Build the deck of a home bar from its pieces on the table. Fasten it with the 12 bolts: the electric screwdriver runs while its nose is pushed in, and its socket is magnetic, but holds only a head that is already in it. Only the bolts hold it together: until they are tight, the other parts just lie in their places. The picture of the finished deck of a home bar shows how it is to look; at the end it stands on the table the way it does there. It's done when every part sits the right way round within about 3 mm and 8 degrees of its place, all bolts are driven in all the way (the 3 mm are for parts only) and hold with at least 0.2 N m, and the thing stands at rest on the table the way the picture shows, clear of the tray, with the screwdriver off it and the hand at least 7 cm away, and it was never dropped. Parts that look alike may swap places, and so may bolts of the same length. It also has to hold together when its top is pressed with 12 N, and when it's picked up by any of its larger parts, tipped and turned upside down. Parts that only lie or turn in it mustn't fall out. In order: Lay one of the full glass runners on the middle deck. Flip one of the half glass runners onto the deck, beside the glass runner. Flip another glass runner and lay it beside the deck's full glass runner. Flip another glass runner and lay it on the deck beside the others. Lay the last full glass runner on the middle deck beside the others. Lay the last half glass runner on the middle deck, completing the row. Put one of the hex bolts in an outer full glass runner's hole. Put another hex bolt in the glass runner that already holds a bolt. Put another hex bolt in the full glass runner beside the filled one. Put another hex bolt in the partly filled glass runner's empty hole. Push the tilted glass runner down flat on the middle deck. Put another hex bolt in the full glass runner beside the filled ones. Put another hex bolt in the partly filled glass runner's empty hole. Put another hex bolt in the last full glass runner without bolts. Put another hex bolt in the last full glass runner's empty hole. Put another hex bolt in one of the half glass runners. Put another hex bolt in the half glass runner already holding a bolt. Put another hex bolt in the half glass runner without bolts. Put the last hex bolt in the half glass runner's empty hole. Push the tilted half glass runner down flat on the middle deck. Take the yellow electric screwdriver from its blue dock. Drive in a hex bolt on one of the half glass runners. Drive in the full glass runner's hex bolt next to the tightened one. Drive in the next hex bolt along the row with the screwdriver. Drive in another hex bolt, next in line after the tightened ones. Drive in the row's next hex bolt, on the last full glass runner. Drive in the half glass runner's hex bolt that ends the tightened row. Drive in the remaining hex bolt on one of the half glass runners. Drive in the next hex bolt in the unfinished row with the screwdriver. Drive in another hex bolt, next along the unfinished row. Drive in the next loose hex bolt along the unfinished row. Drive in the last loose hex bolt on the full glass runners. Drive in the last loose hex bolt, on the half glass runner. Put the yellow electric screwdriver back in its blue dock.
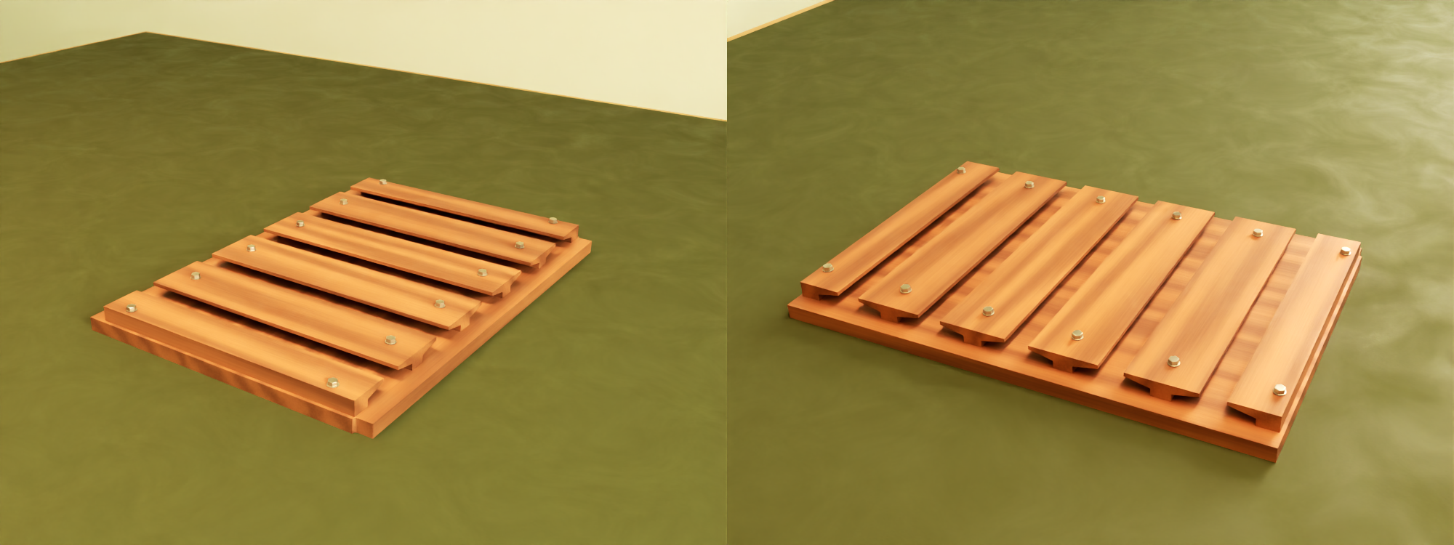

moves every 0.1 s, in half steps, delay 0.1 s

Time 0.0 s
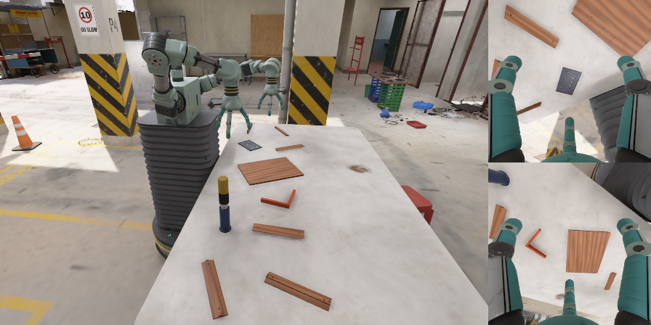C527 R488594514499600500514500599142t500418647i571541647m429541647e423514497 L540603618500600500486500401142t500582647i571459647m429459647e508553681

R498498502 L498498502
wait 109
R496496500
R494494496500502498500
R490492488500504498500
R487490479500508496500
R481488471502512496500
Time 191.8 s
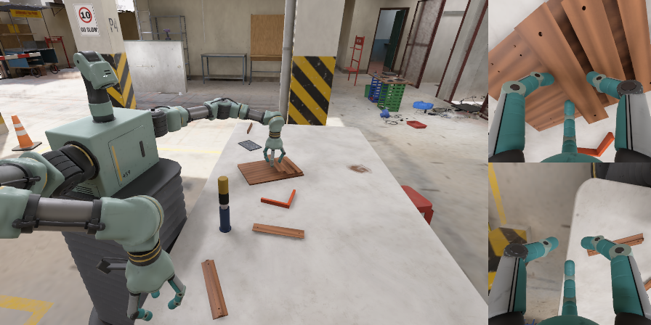C527 R454630338500600500550500586040t500472646i524514646m475514646e393544316 L541660561500600501595500530054t500537647i529482647m471483646e472586566

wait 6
L498498500
L496502500
L496508500
L496516498
L496520496
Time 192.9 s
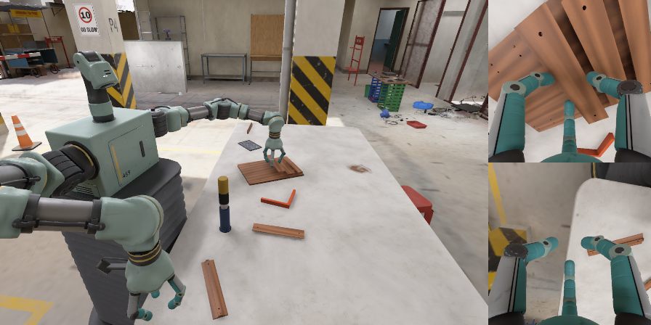C527 R454630338500600500550500586040t500472646i524514646m475514646e393544316 L541660561500600501595500530054t500537647i529482647m471483646e472586566

L498522496500500498500
L496518498
L496514498
L496508498
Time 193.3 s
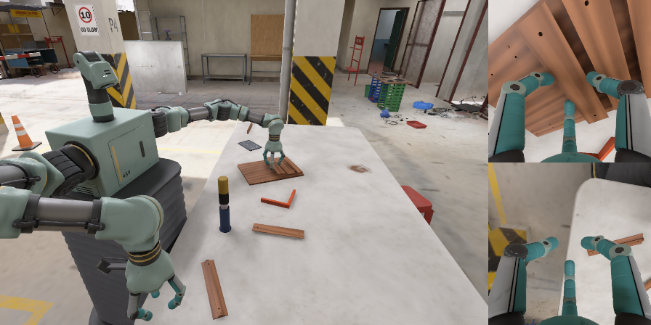C527 R454630338500600500550500586040t500472646i524514646m475514646e393544316 L541664561500600501595500530054t500537647i529482647m471483646e472588565

hold
hold
hold
hold
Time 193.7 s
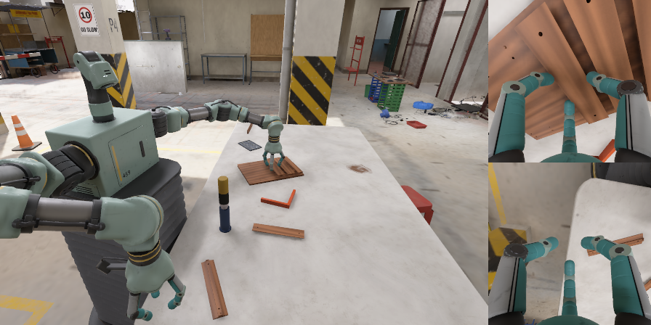C527 R454630338500600500550500586040t500472646i524514646m475514646e393544316 L541665561500600501595499530054t500537647i529482647m471483646e472588565

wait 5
L498498500
hold
L500500500
L500502498
L498502498
L498502498
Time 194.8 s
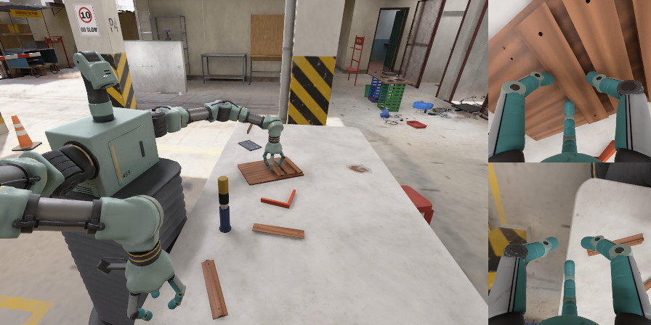C527 R454630338500600500550500586040t500472646i524514646m475514646e393544316 L541666561500600501595499530054t500537647i529482647m471483646e472589565

hold
hold
hold
Lm502504499
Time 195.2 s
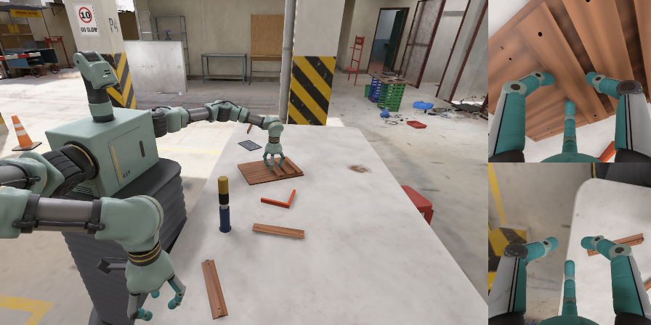C527 R454630338500600500550500586040t500472646i524514646m475514646e393544316 L541667561500600501595499530052t500535647i529483646m471484646e472589565

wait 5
Lt500495499i499503500m501502500
L496496498t500498500i500501500m500501500
L494496498t500501500i501500500m499500500
Lt500502500i502499500m498499500
L494498498t500503500i503498500m496498500
Lt500503500i504498500
hold
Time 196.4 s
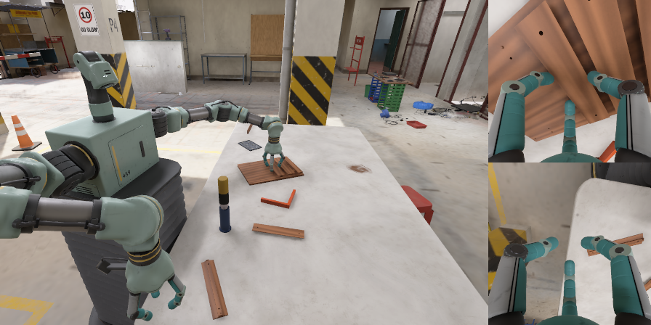C527 R454630338500600500550500586040t500472646i524514646m475514646e393544316 L541666561500600501595499530057t500539647i530482647m469483646e472589565

Lm498499500
L496496502t500500499i501499500m498499500
L496496506t500499500i501499500m498499500
L494494512t500499500m498499500
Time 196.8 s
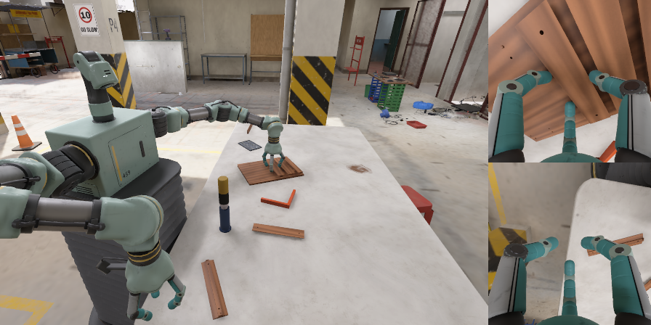C527 R454630338500600500550500586040t500472646i524514646m475514646e393544316 L540667561500600501595499530063t500541646i533480647m467482646e472589566

L489494522m499499500
L487494530
L485492535
L485492537
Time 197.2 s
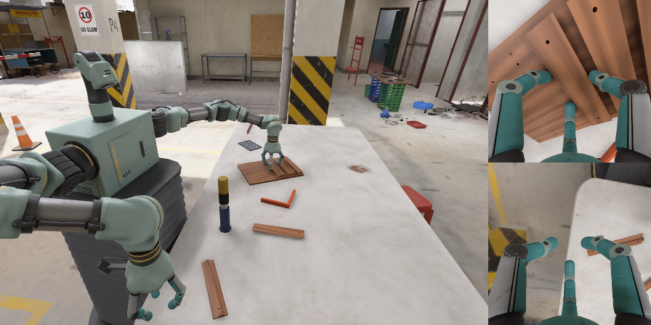C527 R454630338500600500550500586040t500472646i524514646m475514646e393544316 L539666565500600501595499530063t500540647i534480647m466481646e470589567

L485490537
L487486534
L491480522
L496472508
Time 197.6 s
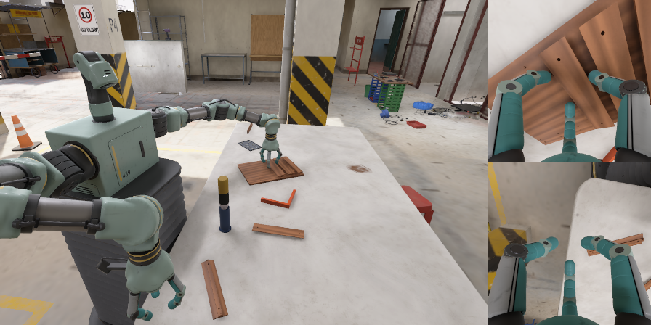C527 R454630338500600500550500586040t500472646i524514646m475514646e393544316 L537665570500600501595499530063t500540647i534480647m466481646e469588568

L500458492
L505446480
L507436476i501500500
L507434476
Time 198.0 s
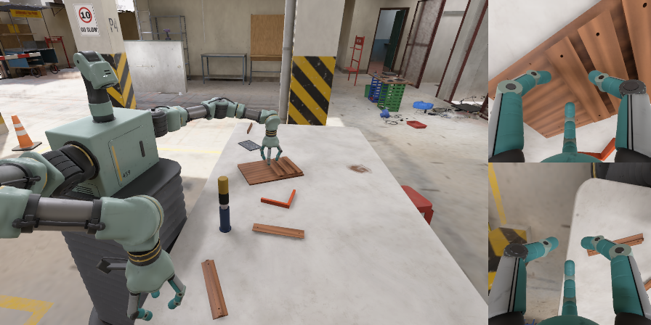C527 R454630338500600500550500586040t500472646i524514646m475514646e393544316 L538659569501600501595499530063t500540647i534480647m466481646e468586569

L505442480m500499501
L503456484
L500472490
hold
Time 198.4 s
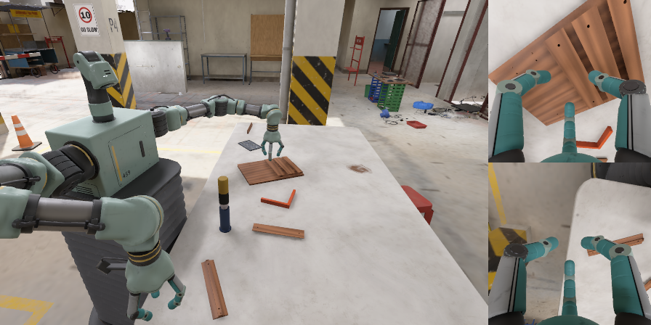C527 R454630338500600500550500586040t500472646i524514646m475514646e393544316 L539651566501600501595499530064t500540647i535480647m465480647e468583569

hold
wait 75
Rt500497501i503501501m498501501
Rt500484504i514508504m487508504
Rt500467505i530517504m470517504
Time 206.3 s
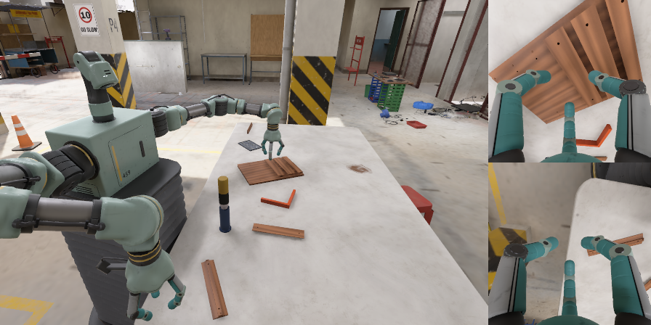C527 R454630338500600500550500586041t500472646i525514647m475514647e393544316 L539651566500600501595499530064t500540647i535480647m466480647e468583569

Rt500458501i539523500m461523500
Rt500464497i533519496m466519496
Rt500478495
Rt500489497i509505497
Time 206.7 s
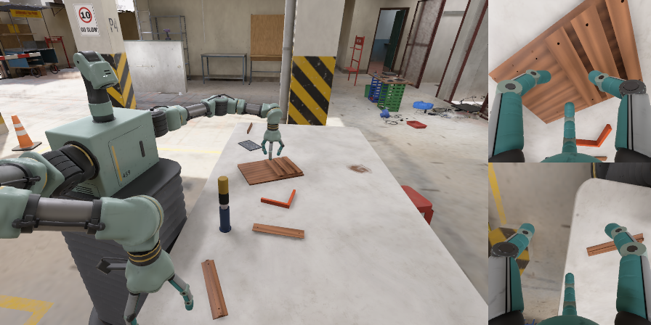C527 R454630338500600500550500586128t500428650i562536650m437536650e393544316 L539651566500600501595499530064t500540647i535480647m466480647e468583569

hold
hold
hold
hold
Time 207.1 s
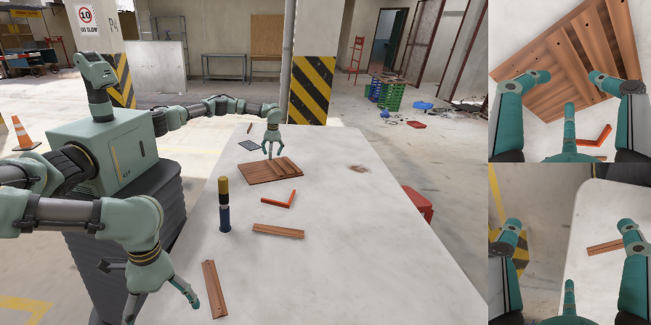C527 R454630338500600500550500586142t500417647i571541647m429541647e393544316 L539651566500600501595499530064t500540647i535480647m466480647e468583569

R498500502500496500500t500504501i496498502m504498502
R502502506500488500500t500513503i484491505m516491505
R505508514500476500500t500523505i471483506m529484506e518518495
R511514522500460500500t500534504i455474502m545475502e524534491
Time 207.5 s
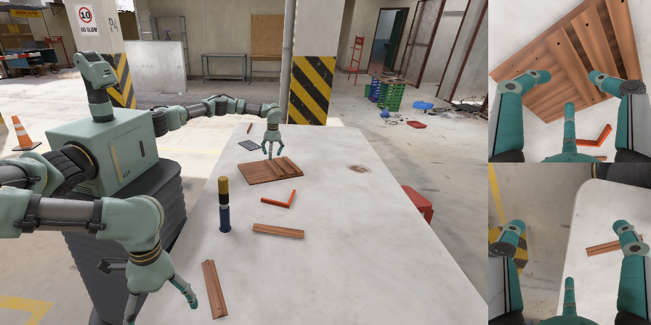C527 R455630338500600500548500588129t500426649i562536650m438536650e394544316 L539651566500600501595499530064t500540647i535480647m466480647e468583569

R515522533500444500500t500526501i466480498m534480498e531548487
R518528541500428500500t500525497i468482491m532481491e539558487
R520532547500418500500t500516494i480488485m520488485e544562490
R522532551500412498500t500484495i528516497m472516497e548566492
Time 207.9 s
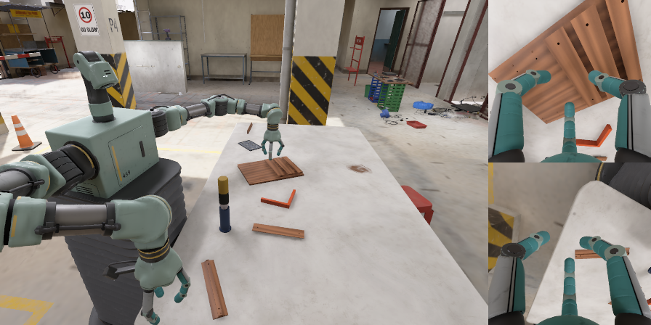C527 R457634343499600500520501598038t500461650i518511647m482510647e397549314 L539651566500600501595499530064t500540647i535480647m466480647e468583569

R522534553500410498500t500477497i529516502m471517502e552556498
R524532553502408498500t500488499
R524534551502408500500t500508500i503502500m497502500
R524534551502408500500t500511500
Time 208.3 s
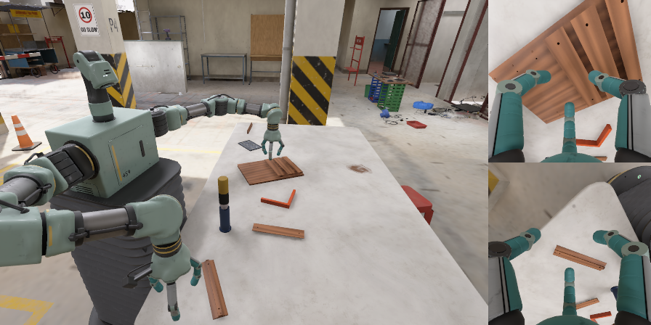C527 R462640352500600500468500595082t500449647i542524647m458524647e407558314 L539650566500600501595499530064t500540647i535480647m466480647e468582569

R524534553500408500500t500505500i495498499m504498499
R524532553500410500500t500502499i499500500m501499500
R526530553500410498500t500510499i488493498m512493498
R526530553500410498500t500522495i474485492m526485492
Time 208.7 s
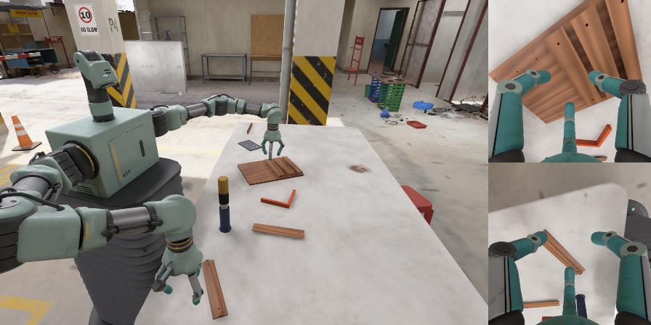C527 R465644359499600500432500573072t500455646i538522646m462522646e414559317 L539651566500600501595499530064t500540647i535480647m466480647e468582569

R526532555502408498500t500529490i465480484m535480484
R526534557500408500500t500518493i478487489m522487489e566506543
R526536557500408500500t500483503i521512505m480512505
R524536555500408500500
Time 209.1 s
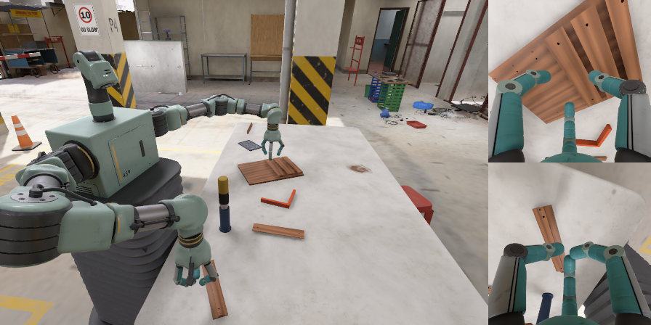C527 R470650369500600500404500527016t500478640i511507637m489506637e426561324 L539651566500600501595499530064t500540647i535480647m466480647e468583569

R522532551500414500500t500480504
R518528545502420500500
R515522537502434500500m496502500
R511516526502450500500
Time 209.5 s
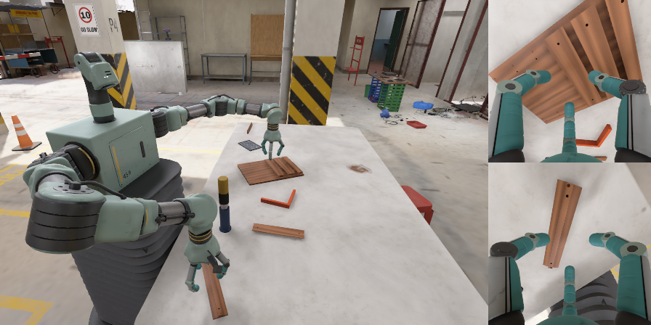C527 R474655375499600500401499488066t500459645i536521645m465521645e432562328 L539651566500600501595499530064t500540647i535480647m466480647e468583569

R507510518500466498500
hold
hold
hold
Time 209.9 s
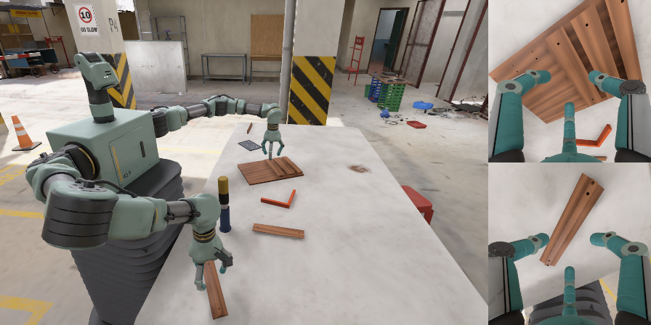C527 R475657378500600500405500470068t500458644i536521645m464521644e436563331 L539651566500600501595499530064t500540647i535480647m466480647e468583569

hold
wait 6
R498502498
R498510498
R498524498
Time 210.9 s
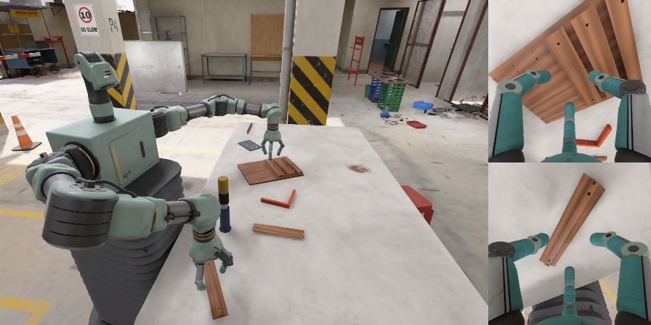C527 R475657378500600500405500470068t500458644i536521645m464521644e436563331 L539651566500600501595499530064t500540647i535480647m466480647e468583569

R500540498500500502500
R500552498
R500554498e520534511
R500546498
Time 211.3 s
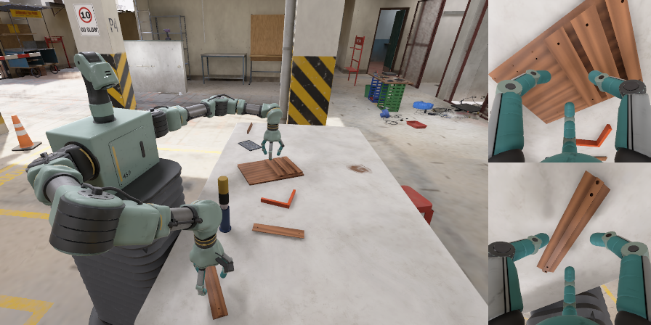C527 R475663378499600500405499470068t500458644i536521645m464521644e437566332 L539651566500600501595499530064t500540647i535480647m466480647e468583569

R500532500
R500520500
R498514500
R498510500t500501500i498499500m502499500
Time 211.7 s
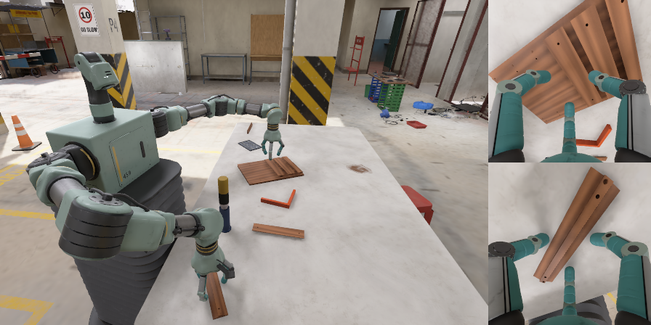C527 R476668378499600500405499470068t500458644i536521645m464521644e439570333 L539651566500600501595499530064t500540647i535480647m466480647e468583569

R496508500t500505499i494497499m506497499
R496506500t500504499
R496506500t500503499
R496508500t500502499i498498499m502499499
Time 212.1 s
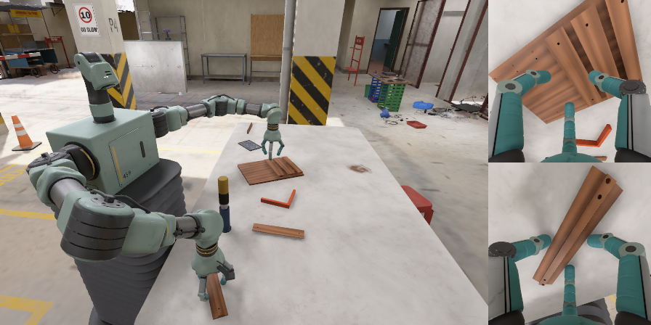C527 R476670378499600500405499470059t500461643i532519644m468519644e439571333 L539651566500600501595499530064t500540647i535480647m466480647e468583569

R496510500
Rm501499499
R496512498i499499499m501499499
R496514498t500502498i498499498m502498498
Rt500502499
Rt500502499
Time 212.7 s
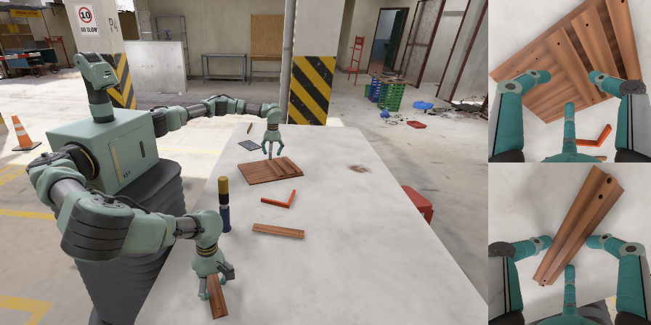C527 R476670379500600500405500470055t500463642i530518642m470518642e440572333 L539651566500600501595499530064t500540647i535480647m466480647e468583569

Ri499499499m501499499
Rt500502499
hold
R492510496i499499499m500499499
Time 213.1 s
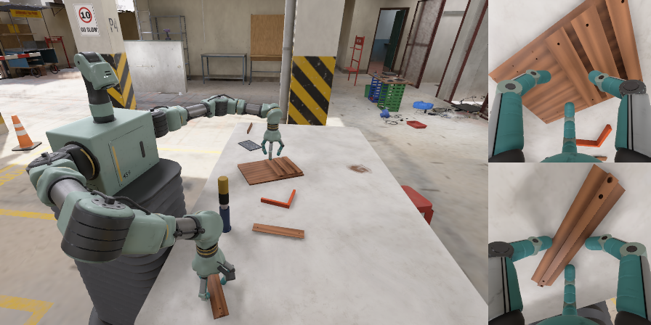C527 R476671379500600500405500470052t500464640i529517640m472517640e440572333 L539651566500600501595499530064t500540647i535480647m466480647e468583569

R494512496t500502499i499499499m501499499
R494514496i499499499
Rt500502499i499499499m501500499
Rt500502499i499499498m501500498
hold
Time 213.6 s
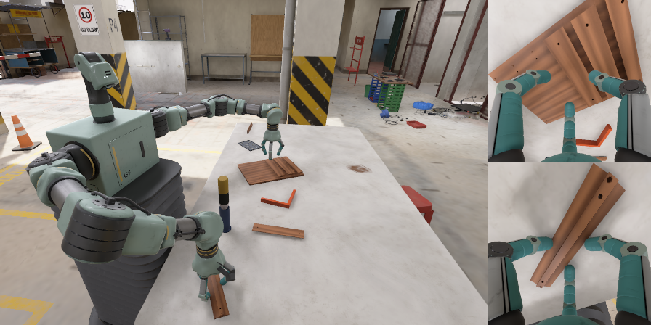C527 R476671379500600500405500470051t500465638i528516638m472516638e440572333 L539651566500600501595499530064t500540647i535480647m466480647e468583569

Rt500503499m502499498
Rt500503499i498498499
Ri498498499
Rt500504499i498498498m501498498
hold
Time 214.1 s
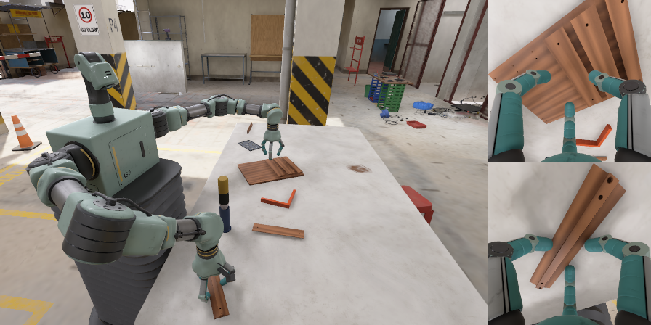C527 R476672378500600500405500470049t500465636i527517636m473516636e440573333 L539651566500600501595499530064t500540647i535480647m466480647e468583569

Rt500504499m502498498
R492504498
Rt500504499
R492498498i499498499
R492494498t500505499
R492486498
R494476498t500505498i499498498
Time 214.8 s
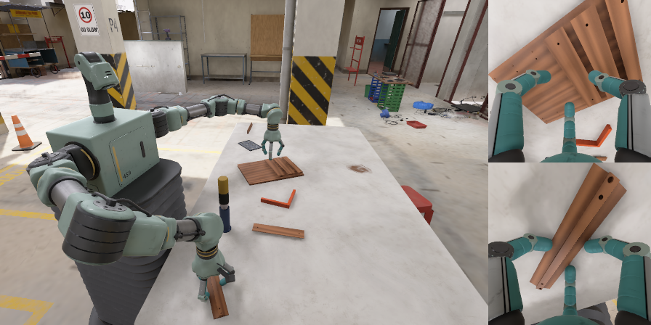C527 R476672378499600500405499470049t500465636i526517635m474517635e440573333 L539651566500600501595499530064t500540647i535480647m466480647e468583569

R498460500i499497498m501497499
R498446500
R498434500i499497499
R498426498
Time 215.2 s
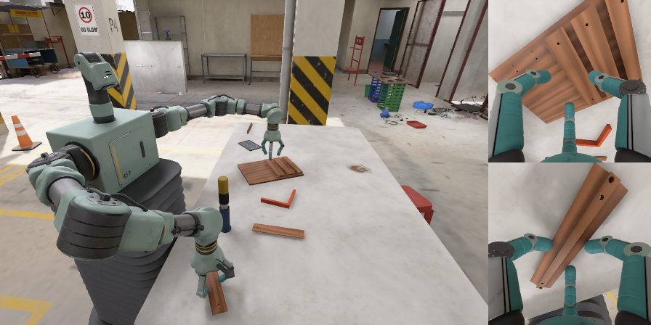C527 R476666378499600500405499470049t500465635i527517634m474517635e439570332 L539651566500600501595499530064t500540647i535480647m466480647e468583569

R496426498m500497499
R496430500
R496442500
R498456500
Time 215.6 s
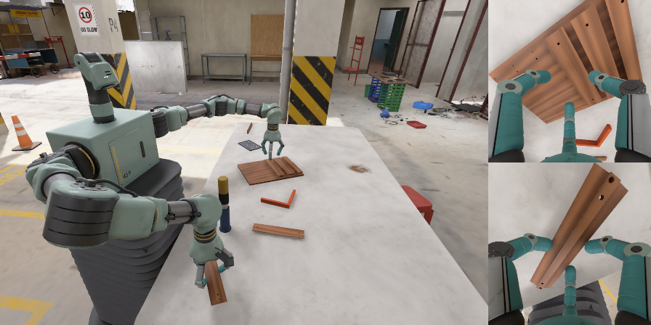C527 R476656378499600500405499470049t500465635i526517634m474517634e436563331 L539651566500600501595499530064t500540647i535480647m466480647e468583569

hold
Rt500505498
hold
R498496500
